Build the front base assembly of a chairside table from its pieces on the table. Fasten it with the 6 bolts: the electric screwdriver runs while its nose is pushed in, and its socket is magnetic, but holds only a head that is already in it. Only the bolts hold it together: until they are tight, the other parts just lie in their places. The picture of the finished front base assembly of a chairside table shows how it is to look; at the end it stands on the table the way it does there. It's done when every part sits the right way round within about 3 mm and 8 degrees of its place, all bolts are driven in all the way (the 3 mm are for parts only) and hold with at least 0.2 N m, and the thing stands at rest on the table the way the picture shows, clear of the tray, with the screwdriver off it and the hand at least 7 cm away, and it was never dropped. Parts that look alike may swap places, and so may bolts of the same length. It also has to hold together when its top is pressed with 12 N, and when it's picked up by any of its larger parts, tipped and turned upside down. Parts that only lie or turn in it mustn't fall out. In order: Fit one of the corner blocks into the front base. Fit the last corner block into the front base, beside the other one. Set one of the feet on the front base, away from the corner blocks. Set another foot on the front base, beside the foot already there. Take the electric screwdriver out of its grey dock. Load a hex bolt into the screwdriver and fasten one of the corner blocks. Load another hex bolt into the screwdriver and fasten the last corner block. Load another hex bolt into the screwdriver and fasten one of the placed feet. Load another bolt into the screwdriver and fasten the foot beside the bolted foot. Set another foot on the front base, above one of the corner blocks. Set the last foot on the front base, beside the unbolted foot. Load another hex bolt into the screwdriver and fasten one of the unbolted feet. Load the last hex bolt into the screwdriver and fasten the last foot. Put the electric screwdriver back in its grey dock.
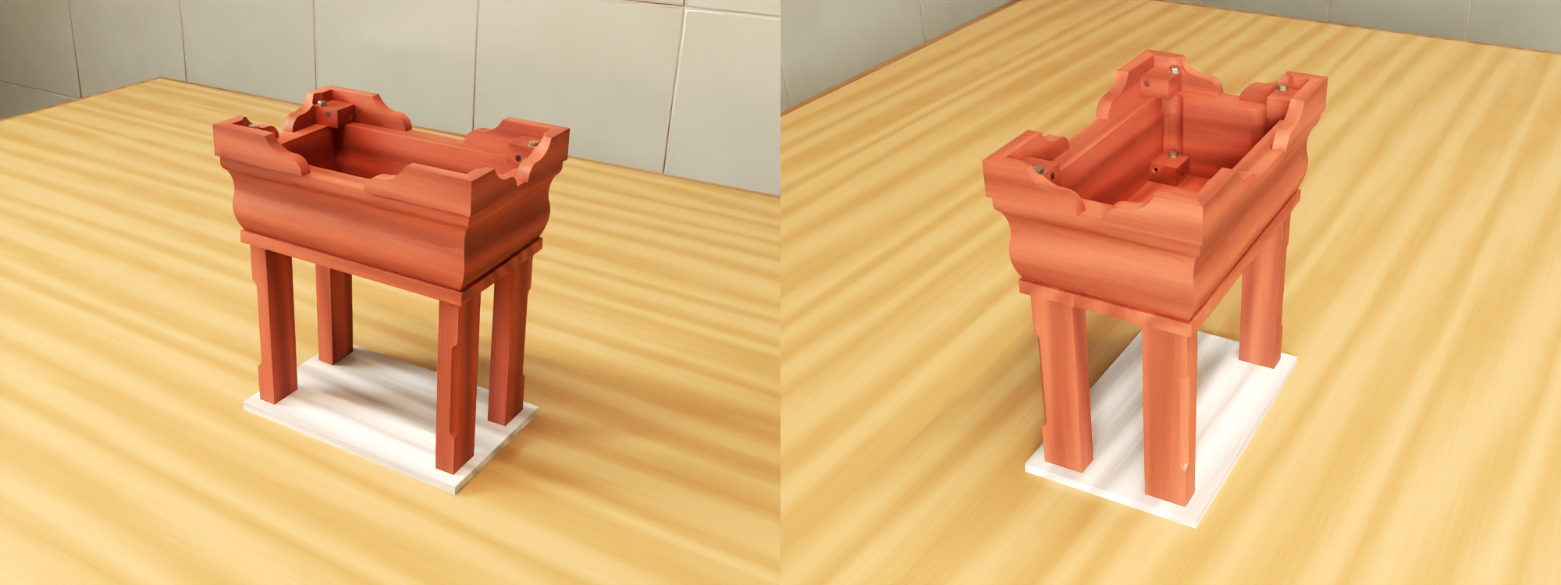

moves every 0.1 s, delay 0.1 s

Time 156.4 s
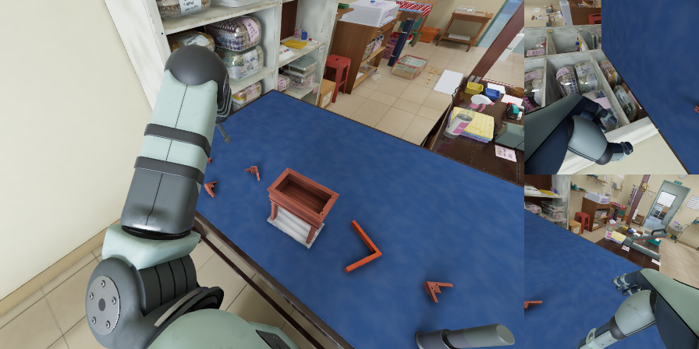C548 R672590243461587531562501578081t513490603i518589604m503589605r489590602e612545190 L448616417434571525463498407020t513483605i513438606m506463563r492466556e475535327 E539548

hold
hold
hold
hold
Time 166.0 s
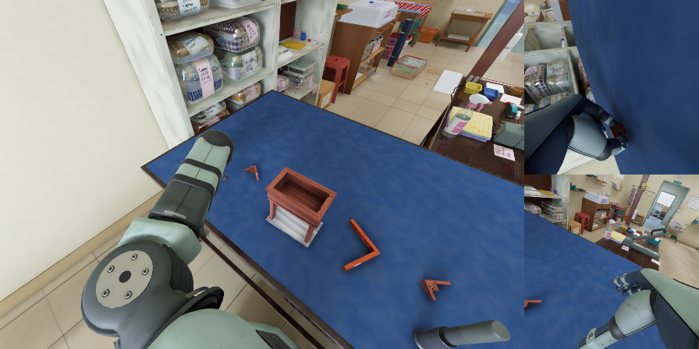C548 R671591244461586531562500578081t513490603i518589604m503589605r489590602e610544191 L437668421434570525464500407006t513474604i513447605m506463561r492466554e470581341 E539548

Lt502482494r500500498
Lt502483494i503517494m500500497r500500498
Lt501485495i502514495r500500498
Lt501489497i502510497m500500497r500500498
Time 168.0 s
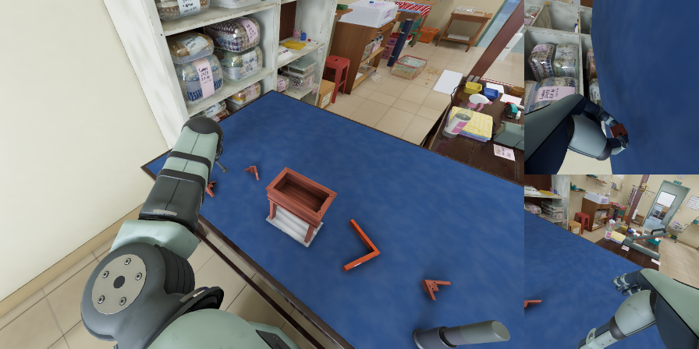C548 R671591244460586531562500578081t513490603i518589604m503589605r489590602e610544191 L437663422451585521478511403007t513474604i513447605m505462553r491464547e464572341 E539548

L496497499503489477500r500501501
L496497499503489477500t501494499
L496498499503490478500t500495499m500500501
L496500499503490479500t500496499i500504499r500500501
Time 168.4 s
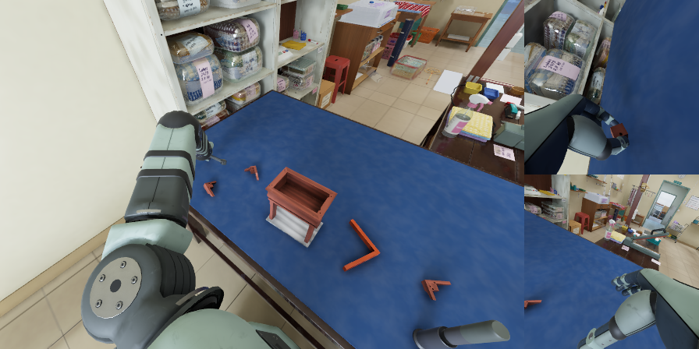C548 R671591244460586531562500578081t513490603i518589604m503589605r489590602e611544191 L437662421479596520500520402007t513475604i513447605m505463555r491465548e452569340 E539548

L497500500502490480500t500497499i500503499m500500502r500500502
L497500499502491481500t500498499i500502499m500500502
L496500498503491482500m500500503r500501502
L496500498503492483500t501496499i501505499
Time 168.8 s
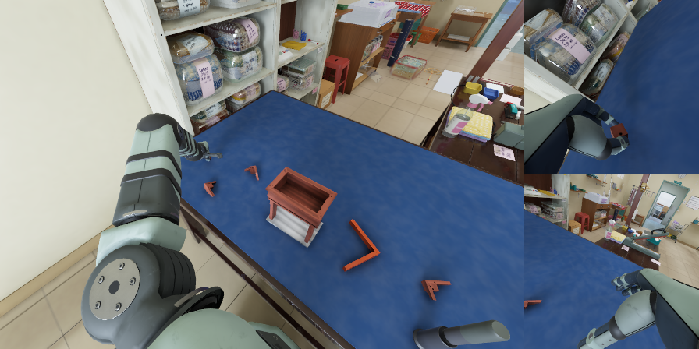C548 R671591244461586531562500578081t513490603i518589604m503589605r489590602e611544191 L437663422506597522521521404007t512475604i513446605m505463556r491465550e442570339 E539548

L497500499502492483500t501491498i501509498m500500501
L497501499502492484500t501486496i502514496m500500498r500499499
L497502499502493485500t501485496i502515495r500500498
L498501498502494486500t501487497i502513496m500500497r500500498
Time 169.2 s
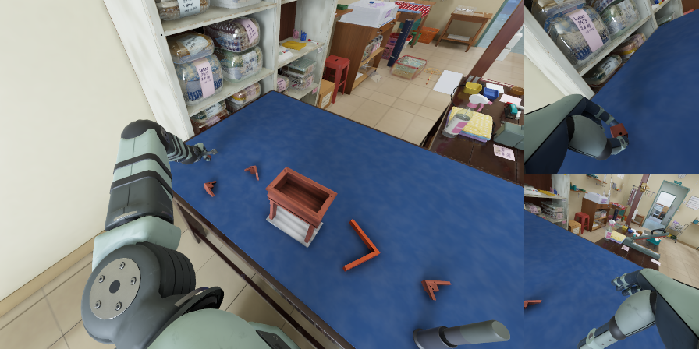C548 R672591244461586531562500578081t513490603i518589604m503589605r489590602e611544191 L436663422527592528538517409006t513474604i513447605m505463557r491465551e435573337 E539548

L498501498502494487500t501490497i502510497r500499498
L498501499502494488500t501493498i501507498m500500498r500499498
L498501499501494489500t501496499i501505499m500499499
L499502498501495489500t500497499i500503499m500499500r500500501
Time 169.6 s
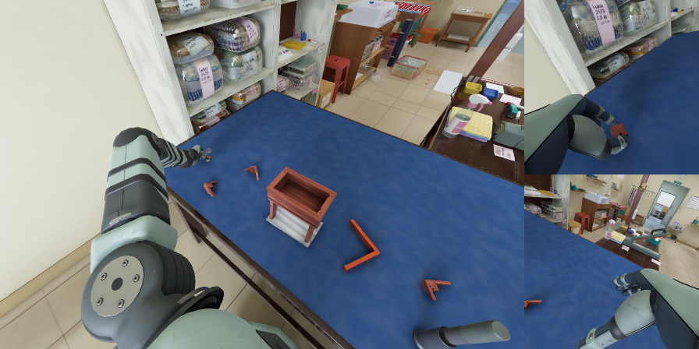C548 R672591244461587531562500578081t513490603i518589604m503589605r489590602e611544191 L436664422542584534550510414006t512474604i513447605m505463554r491464548e431576335 E539548

L498502498501496490500t500497499i500502499m500500502
L498502499502496491500t500498499m500501503r500501503
L499502499502496492500m500501503r500501503
L499503498501496493500t500495499i501506499
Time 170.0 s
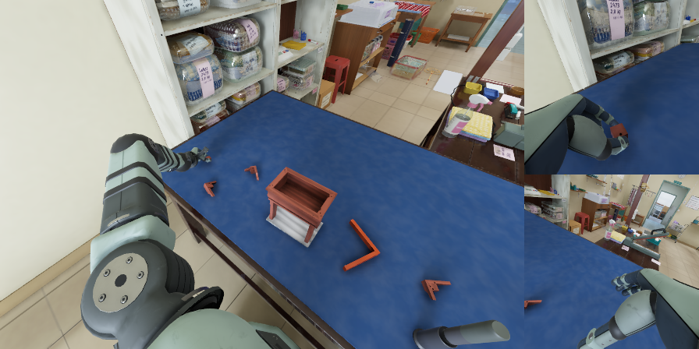C548 R672591244461587531562500578081t513490603i518589604m503589605r489590602e611544191 L436665422552576539557504418007t512475604i513446605m506463556r491465550e429580334 E539548

L499503498500497494500t501490498i502510498r500500499
L499505499500498496500t501485496i502514496m500499498
L500506500t501487496i502512496m500500498r500500498
L500506499t501492497i501508497m500500497r500499498
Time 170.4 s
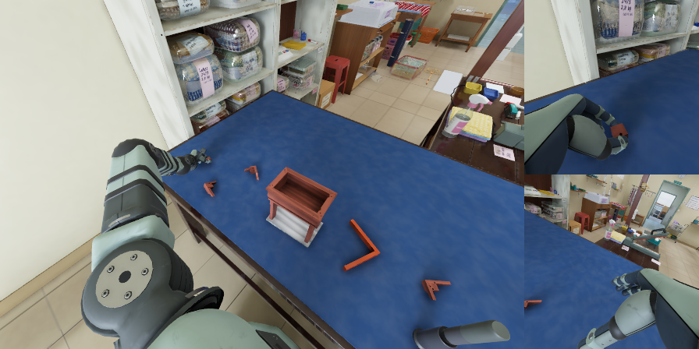C548 R672591244461587531562500578081t513490603i518589604m503589605r489590602e611544191 L436667421556571542561499421006t512474604i513447605m506463557r492465550e428583333 E539548

L499505499t501495498i501506498m500500498
Lt501496499i500504499m500499499
Li500505499m500500501
L500500499t500491498i501509497m500500501
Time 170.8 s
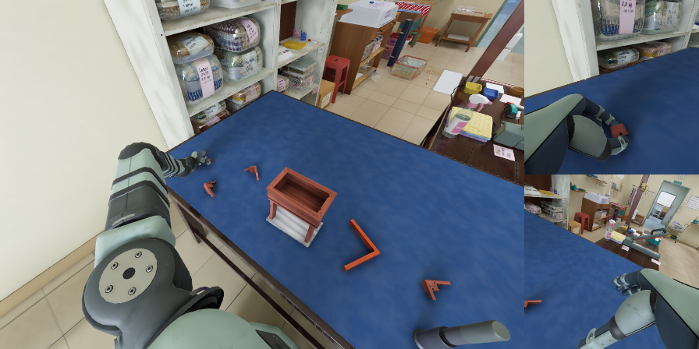C548 R672591244461587531562500578081t513490603i518589604m503589605r489590602e611544191 L435669421556571543561499421007t513474604i513447605m506463554r491464548e429585334 E539548

Lt500492498i501508497m500500499
Lt500493498i501507498r500500499
hold
Lt500496499i501504499
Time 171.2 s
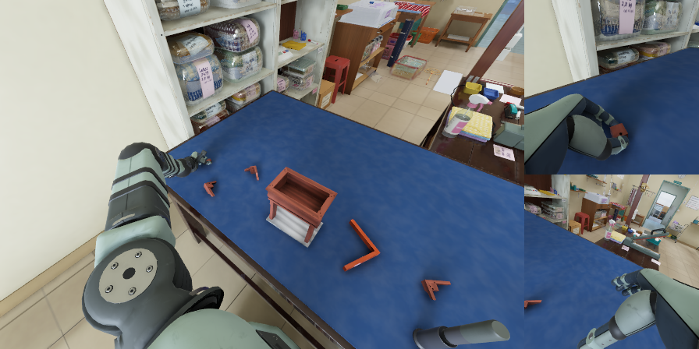C548 R672591244461586531562500578081t513490603i518589604m503589605r489590602e611544191 L435669422556571543561499421007t513474604i513447605m506463554r491464548e430585334 E539548

Lt500501500i500501500m500500501r500500501
Li500499500r500500501
Lt500501500
Lt500501500i500499500
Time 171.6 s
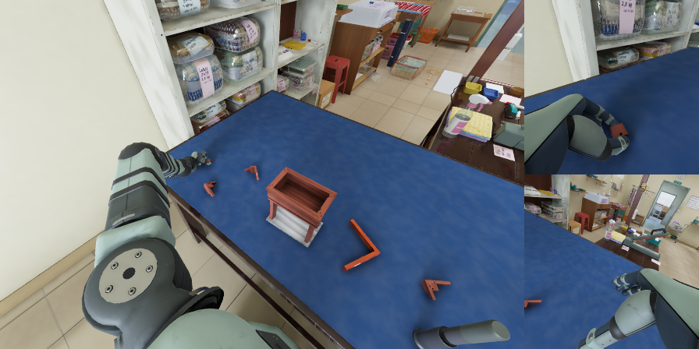C548 R672591244461586531562500578081t513490603i518589604m503589605r489590602e611544191 L435669422556571543561499421008t513475604i513447605m506463554r491464548e430585334 E539548

Li500499500
Lt500506500i500494500
Lt499509500i499491500m500499503r500501503
Lt499510500i499490500m500500505r500501504
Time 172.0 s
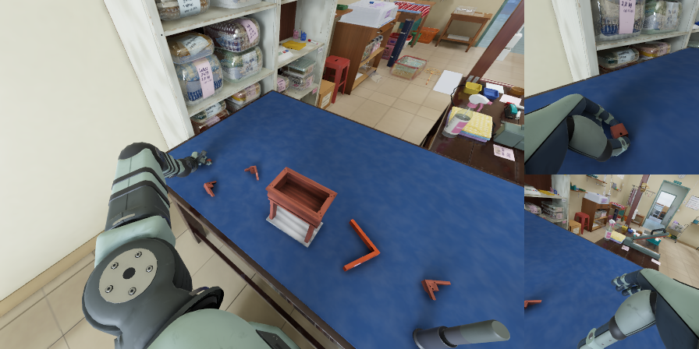C548 R672591244461586531562500578081t513490603i518589604m503589605r489590602e611544191 L435669421556571543561499421010t513477604i513445605m506463554r491464548e430585334 E539548

Li499491500m500500505r500501505
Lt499505500m500501504r500501504
Lm500501503
Lt500494500i500503500
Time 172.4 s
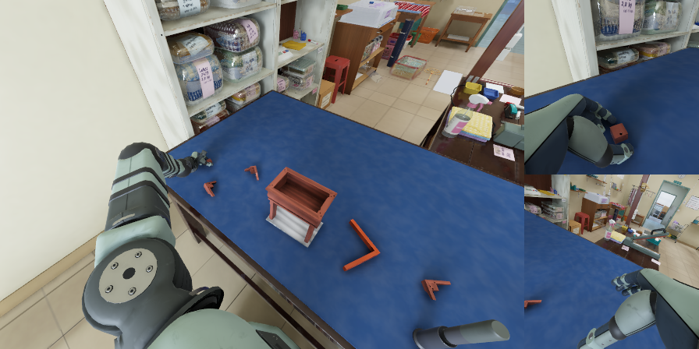C548 R672591244461586531562500578081t513490603i518589604m503589605r489590602e611544191 L436669422556571543561499421024t513486604i513435605m506463560r492466554e429585334 E539548

Lt501485498i501512498m500500499r500500499
Lt501478495i502520496m500500497r500500497
Lt501482495i502517496
Lt499510502i499492502m500500502r500500502
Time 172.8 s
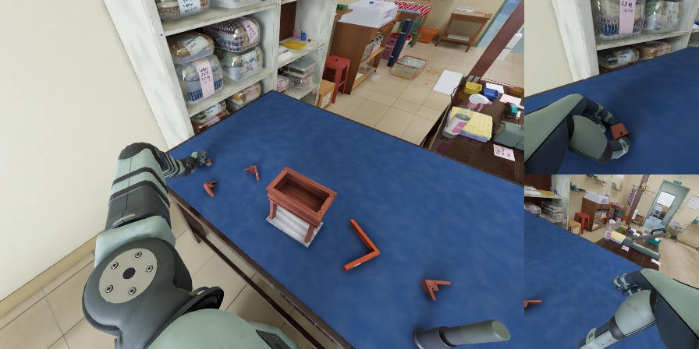C548 R672591244461587531562500578081t513490603i518589604m503589605r489590602e611544191 L435669421556571542561499421007t513474603i513446603m506464560r492466553e430585334 E539548

Lt499513503i499489503m500500502
Lt499514502i499489502
Lt499510501i499492501m499500502
hold
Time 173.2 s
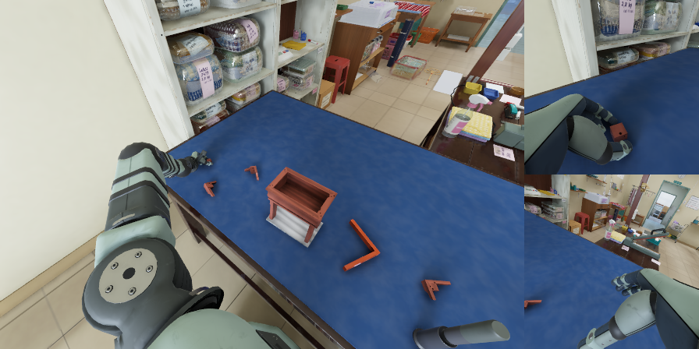C548 R672591244461586531562500578081t513490603i518589604m503589605r489590602e611544191 L436669422556571543561499421020t513484605i513438606m506464561r492466555e430585334 E539548

L497499498
L494496496t500501500
L491491494t500497500i500499500
L489485491t500495499i500503499
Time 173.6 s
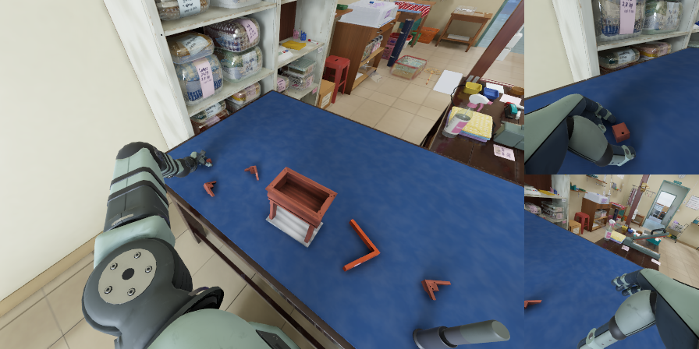C548 R672591244461587531562500578081t513490603i518589604m503589605r489590602e611544191 L434668421556571543561499421028t512489605i512433606m505464563r492466555e428584333 E539548

L490480491498501503500i500504499
L495478494494502508500t500497500
L501479498490502512500i500502500
L504482501487502517500
